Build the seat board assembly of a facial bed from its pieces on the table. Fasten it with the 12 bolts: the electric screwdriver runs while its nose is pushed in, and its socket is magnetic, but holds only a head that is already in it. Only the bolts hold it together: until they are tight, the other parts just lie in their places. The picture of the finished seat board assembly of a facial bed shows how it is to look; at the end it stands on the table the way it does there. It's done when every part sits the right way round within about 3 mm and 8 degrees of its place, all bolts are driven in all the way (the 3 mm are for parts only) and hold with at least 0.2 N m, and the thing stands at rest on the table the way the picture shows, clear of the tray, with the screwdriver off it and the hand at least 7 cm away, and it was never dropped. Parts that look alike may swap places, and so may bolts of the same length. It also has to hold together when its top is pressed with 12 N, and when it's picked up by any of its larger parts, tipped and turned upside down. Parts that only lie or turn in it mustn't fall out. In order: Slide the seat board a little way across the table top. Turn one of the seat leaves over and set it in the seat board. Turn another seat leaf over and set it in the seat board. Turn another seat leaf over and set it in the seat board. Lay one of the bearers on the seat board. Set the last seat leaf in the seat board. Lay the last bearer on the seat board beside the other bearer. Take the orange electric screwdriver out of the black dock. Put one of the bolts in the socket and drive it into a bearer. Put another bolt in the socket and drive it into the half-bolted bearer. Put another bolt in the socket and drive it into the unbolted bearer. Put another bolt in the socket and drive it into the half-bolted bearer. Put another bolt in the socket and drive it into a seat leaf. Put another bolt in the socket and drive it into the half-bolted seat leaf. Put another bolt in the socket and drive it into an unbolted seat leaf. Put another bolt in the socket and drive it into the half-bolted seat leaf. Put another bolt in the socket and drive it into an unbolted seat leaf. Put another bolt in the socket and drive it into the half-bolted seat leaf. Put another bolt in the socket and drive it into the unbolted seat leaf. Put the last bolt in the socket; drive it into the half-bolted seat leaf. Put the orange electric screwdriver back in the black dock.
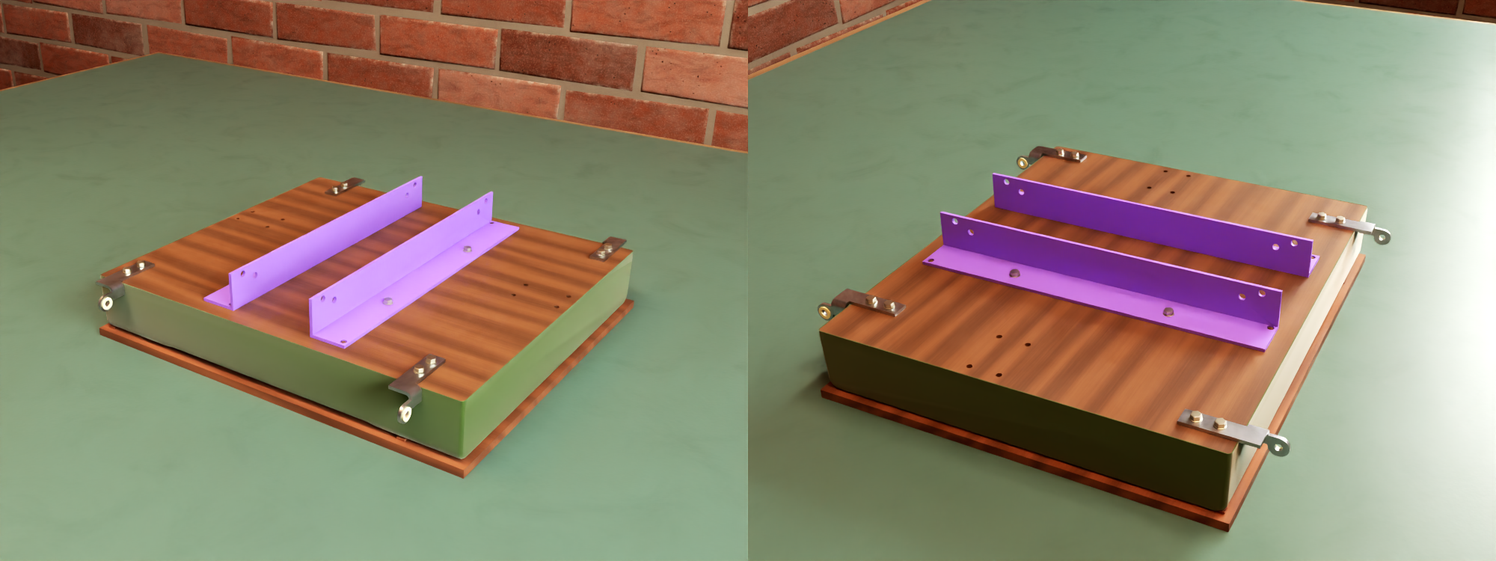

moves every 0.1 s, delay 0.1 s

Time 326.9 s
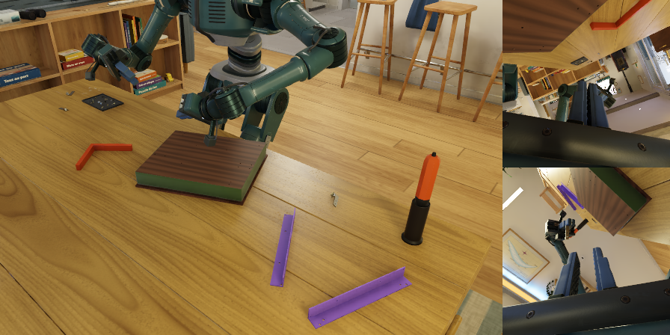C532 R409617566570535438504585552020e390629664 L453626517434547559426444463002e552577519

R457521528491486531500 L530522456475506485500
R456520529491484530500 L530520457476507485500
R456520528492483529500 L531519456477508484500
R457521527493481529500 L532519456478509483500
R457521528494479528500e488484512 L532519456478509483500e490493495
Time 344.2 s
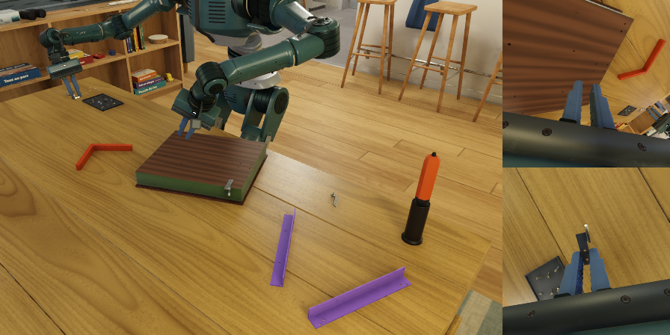C532 R344648608535589470414518453011e370604685 L454632507458584534414451512012e546570515

R546481474497523471500 L471487539512500512500
R545481473498521470500 L470486539512499513500
R547480472500520468500e516522496 L469486541512499513504
R546479472501518467500 L469485541512500512500
R545480472502516466500 L469485540512500512497e487511498
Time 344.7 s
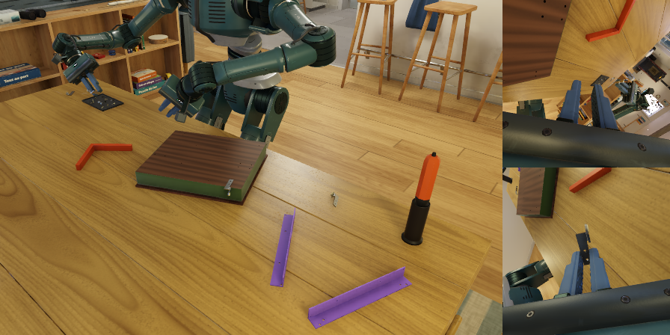C532 R370638594560560447425565487011e376613686 L438625530440562551427432498016e544575515

R544479472504513465500 L470486538512499512500
R544478473505511464500 L472488536511499512500
R543478474505509464500 L477490529509500510500
R543479475505506464500 L484493520507500507500
R542478475506503464500e527523484 L491496511504500504500
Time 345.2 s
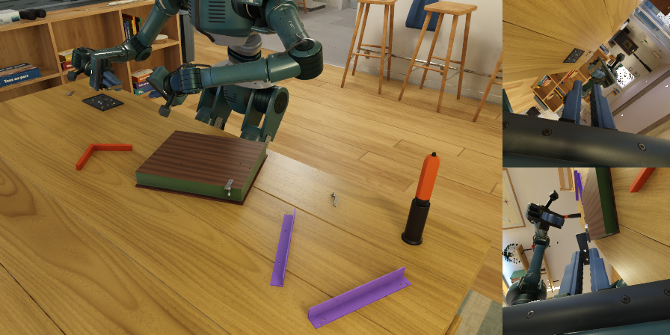C532 R395627579574518435481598505011e387624681 L423618548430538560442420483013e536583515

R542478475506501464500 L496498504
R540478476506499465500
R537480478505497466500
R530484482504496472500
R521490488503496481500
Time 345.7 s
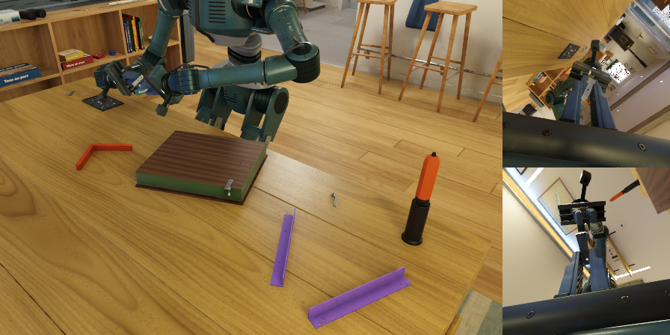C532 R417615566573475436545588516011e402635671 L422618550429535561444420481013e534586515

R511495494501498490500
R504498498
hold
hold
hold
hold
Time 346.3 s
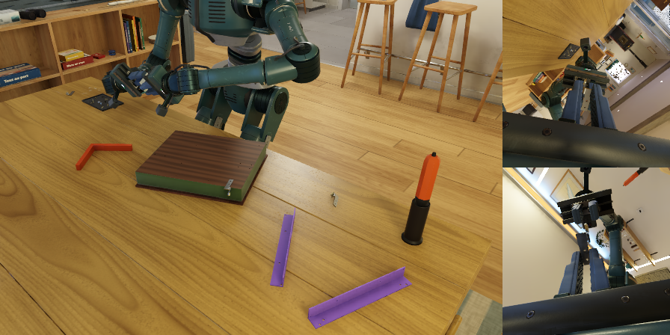C532 R421613563570466438555581518011e407637667 L422618550429535561444420481013e534586515

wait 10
L498501502
L496502505
L492504508e491499498
L488505511
L488505511500501500500
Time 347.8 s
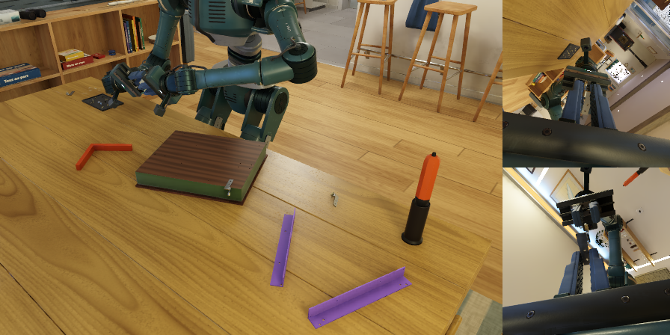C532 R421613563570466438555581518011e407637667 L419619553429535561444420481013e532586514

L490505509
L493504507
L495502505
L497501502
hold
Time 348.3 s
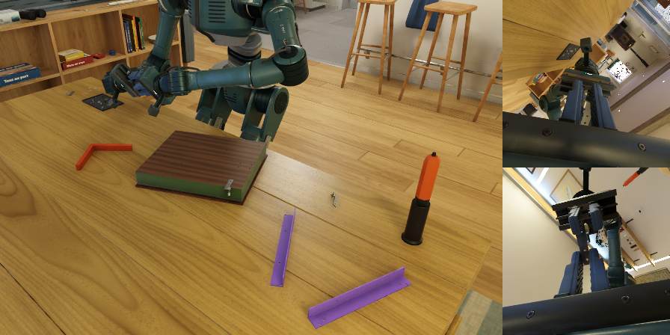C532 R421613563570466438555581518011e407637667 L415621557430535562443420482013e527587514

L500500500
L500500500500500500487
hold
hold
hold
hold
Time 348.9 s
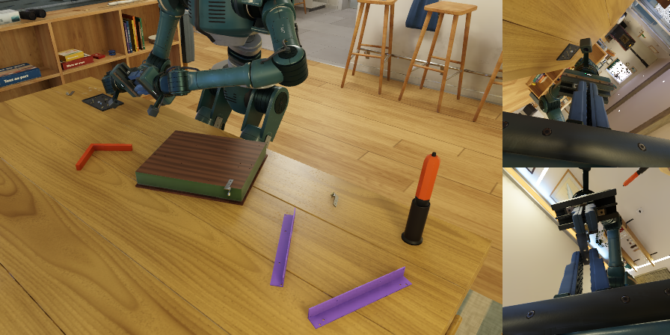C532 R421613563570466438555581518011e407637667 L415621557430535562443420482002e526588514

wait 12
R500500500500500500509
hold
R500500500500500500514
R500500500500500500509
hold
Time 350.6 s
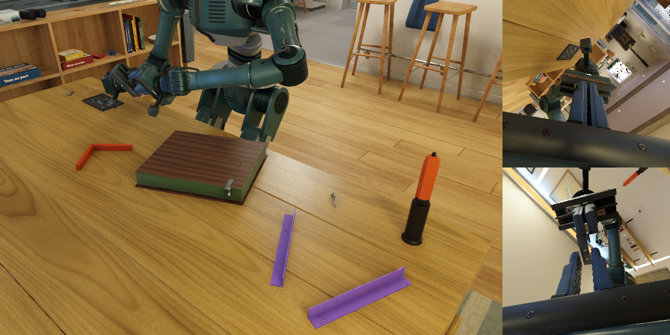C532 R421613563571466438555581519020e407637667 L415621557430535562443420482002e526588514

hold
R498501501
R496503504 L500499500
R491505509 L502499499
R485507514500500501500 L504498498
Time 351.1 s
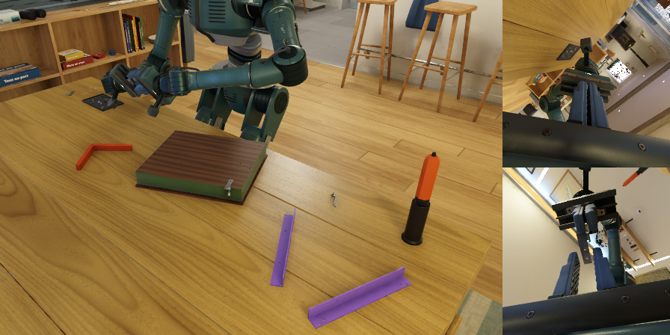C532 R420613564571466438555581519020e407637668 L415621557430535562443420482002e526588514

R479510519501501505500 L505500492498500498500
R473512524502502510500e486493520 L507503483496500496500
R469513529502502516500 L509508472492500492500
R466515533502502521500 L509514462488500487500
R465517535503501524500 L508519455485501484500
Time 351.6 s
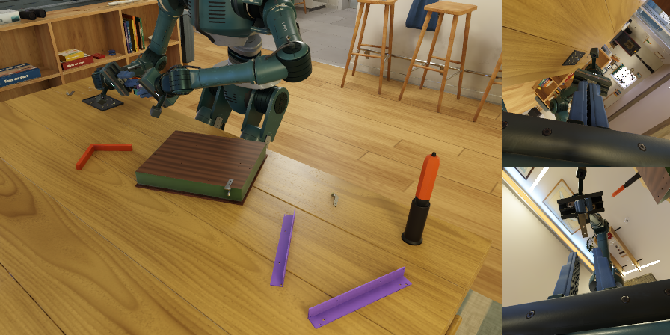C532 R408619576573478435543588520020e401633678 L418622549432544559439422487002e529584513

R464518534503500525500 L508522451483501483500e485475494
R464519533503499526500 L508522450482501482500
R464518534503498526500e482478522 L508520450482501482500
R464517536503497525500 L508520451482501482500
R463516537504496524500 L509520450482501482500
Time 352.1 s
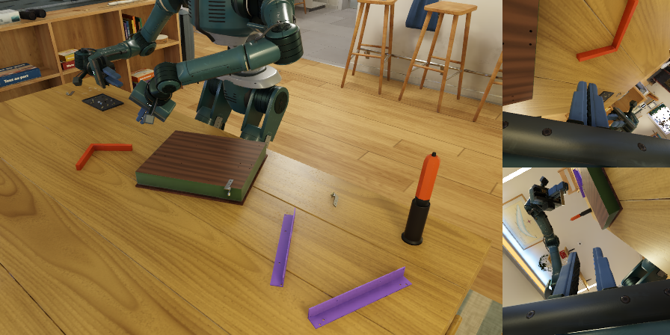C532 R388629595574518435498597525020e389621692 L423633523453578541417445509002e520572510

R463516537504495524500 L509520450483501482500
R463517537504494525500 L509520449483501481500
R464517537505493524500 L509519451483501482500
R463516537505492523500 L509518454484501483500
R462516537505491523500e493481511 L507518462486501486500
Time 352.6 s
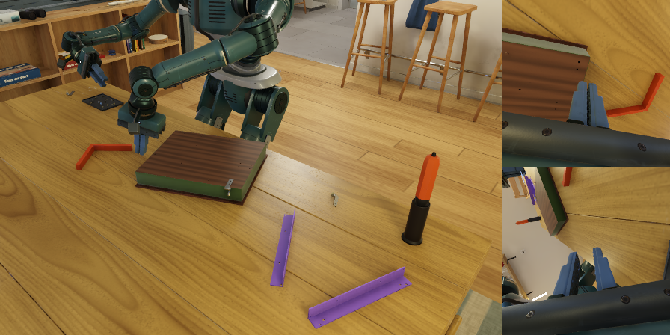C532 R367638616562555445453583529020e381607703 L428644495484598513405481523002e504568511

R462517538506491523500 L504520474490501490500
R463517539507490522500 L502520486494501494500
R462516539508489521500 L500515495
R460514538508488521500 L499509499
R460512538509487521500 L499504501
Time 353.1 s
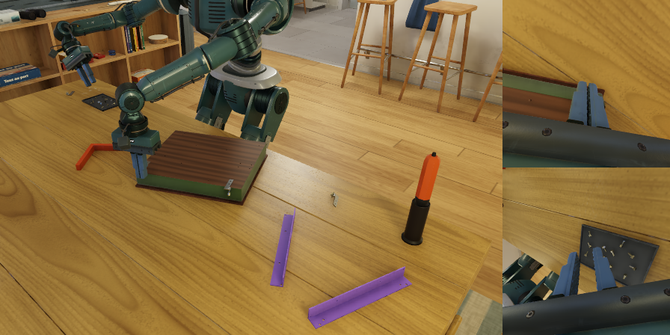C532 R346646637542583463418552525020e378596708 L430653483500600497403501526002e492572515

R459512538510487520500
R458513538511487519500e496489501
R459513537511487518500
R461512536511487517500
R469509530509489514500
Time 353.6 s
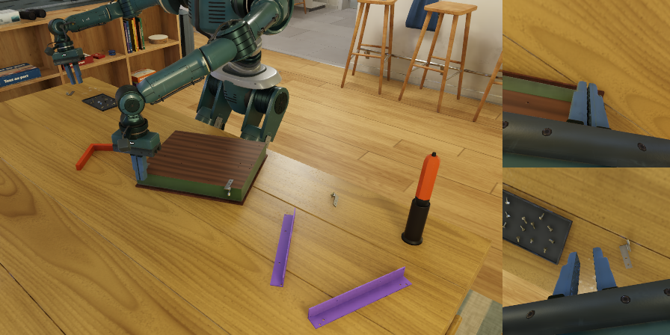C532 R323653658514598487402515508020e375588710 L430654483500600497403501526002e492572515

R479506521507492510500
R488504512504496506500
hold
R500501501501500500500
hold
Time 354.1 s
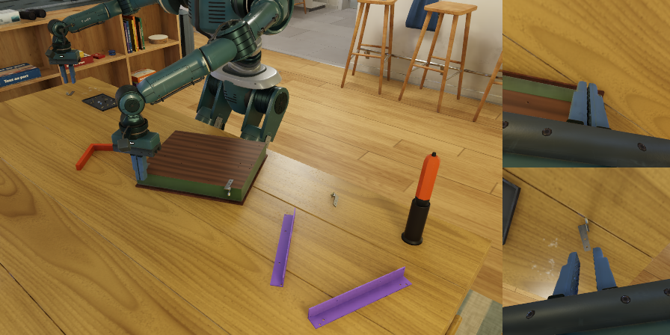C532 R313656668499600499400499497020e374585710 L430654483500600497403501526002e492572515

R500500499500500500500
hold
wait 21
L499501500
L497502501
L496503502
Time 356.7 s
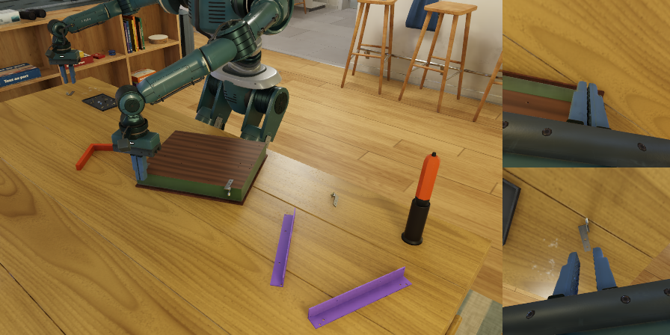C532 R313656667500600499400499497020e374585710 L430654483500600497403501526002e492572515

L495504503500501499500
L495505503
L497505502
L499504501
L500504501
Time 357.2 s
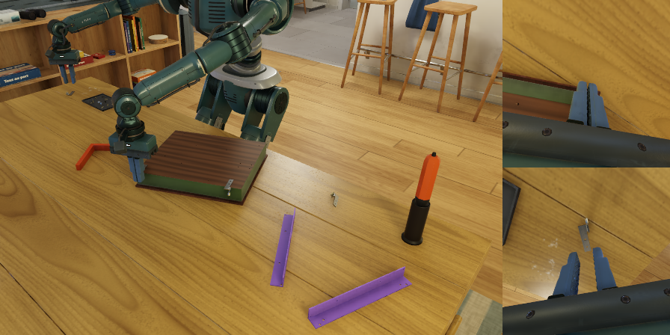C532 R313656667500600499400500497020e374585710 L427656484501600497404502527002e489574516

L500503500
hold
hold
L500501500500500500500
hold
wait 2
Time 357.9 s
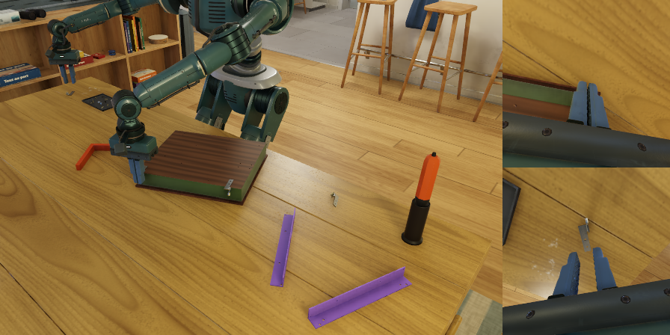C532 R313656667500600499400499497020e374585710 L427657484501600498404501527002e489575517

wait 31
R500502500 L500501499500500500514
R500505500 L500501499500500500505
R501509500 L500501500500500500506
R501513501
R500516501 L500499500500500500505
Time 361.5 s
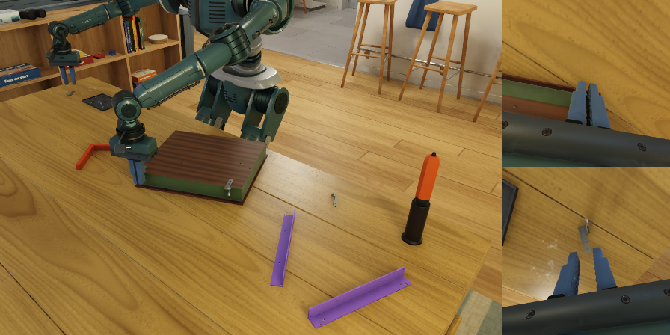C532 R313658667500600499400500497020e374587710 L427658484501600498404501527006e488575517

R498516500 L500497499
R499513499 L499494498
R500510500 L499490497e500491499
R500507500 L499484497
R500504500 L499476497
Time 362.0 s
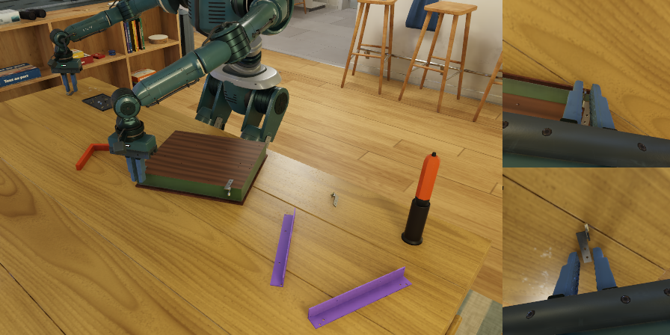C532 R313665668500600499400500497020e375592708 L427655483501600498404501527011e488573516

R500502500 L499474498
L500479499
L500486499
hold
hold
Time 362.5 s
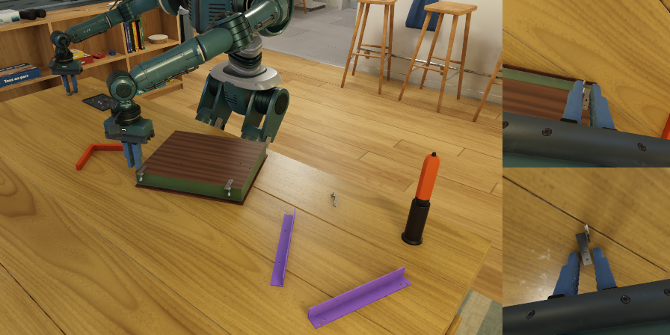C532 R313666668500600499400499497020e375593708 L427644482501600498404501527011e490567515

R500501500500500500480
hold
hold
hold
hold
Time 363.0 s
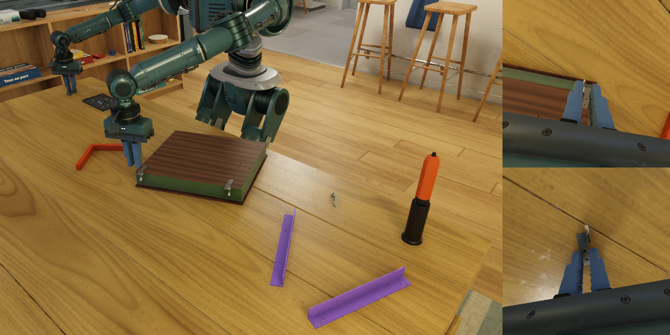C532 R313666668500600499400499496011e375593708 L427644482501600498404501527011e490567515

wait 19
R500500500 L499499501500499500500
R500494500 L498498505502495501500
R500485500 L497496510504490502500
R500479499 L496494518508480503500
R501480499 L494491526512472504500
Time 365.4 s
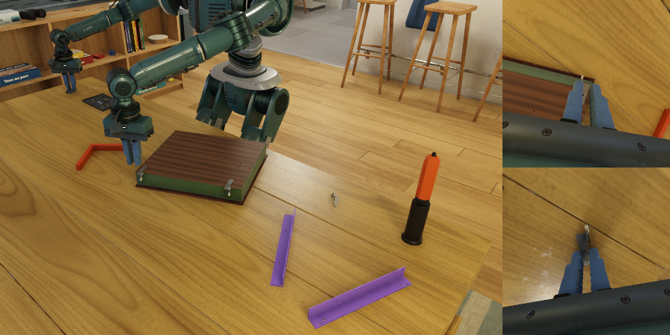C532 R313663668499600499400499496011e375591709 L426643485500600501402499519011e491567515

R505485494497498499500 L493488530515468503500
R511491487494496497500 L492486532518466502500
R520491477490493495500 L491486533519465500500
R529488467486491493500e506500507 L490487533520466498500
R534485461484489493500 L491487534521467496500
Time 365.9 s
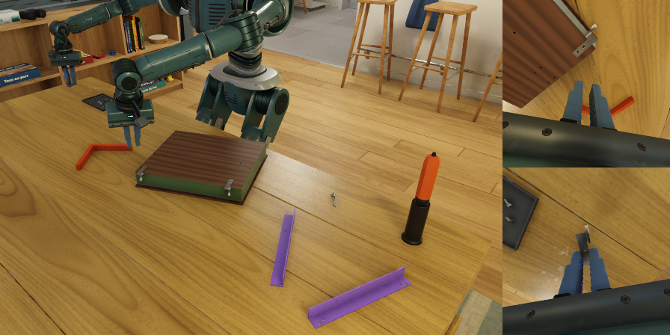C532 R318656662504599491400503490011e375585711 L422636501487596526408499460011e497566513

R536484459482488493500 L491486534522468494504e508498498
R537483459481488493500e510517504 L490486533523468493500
R537482459480489494500 L489485532524470491500
R536482460480489495500 L490486532524471489497
R535481459479489495500 L490485533525472488500e505500499
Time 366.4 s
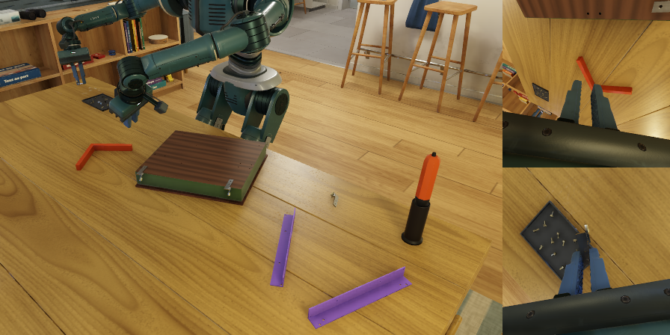C532 R337647639520590461406507468011e380591714 L417628520474581552449534421015e501567512

R535481460479490496500e511523496 L491486533526474486500
R536481461479491497500 L492486532527476485500
R536482461479492498500 L493487532528478484500e503505499
R536480459478492498500 L492484532529479483500
R536481461478492498500 L491485532529481481500
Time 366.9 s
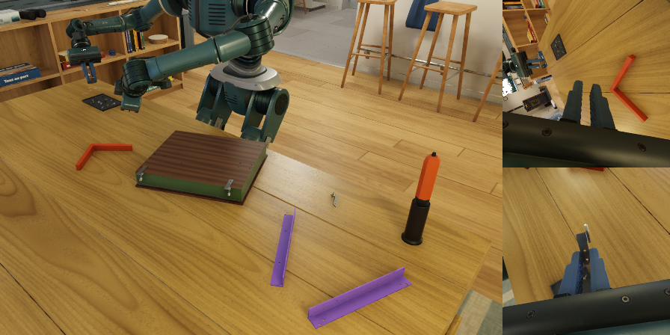C532 R357636617534568435414495450011e385604712 L411620538463558572501578438012e503568511

R535479463477493499500 L491485532529483481504
R535479462477494500500 L491485532530486480500
R536480461478495500500 L491484530530488479500
R535481461477496500500 L491484530530489478500e494506502
R534481462477497500500 L492484530531491478500
